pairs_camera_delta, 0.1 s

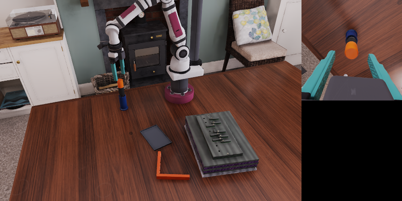R -161 -131 1257, 6 81 58, -43 55 -72, 62. Camera 1604, -5 -81 -59

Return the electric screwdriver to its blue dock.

done
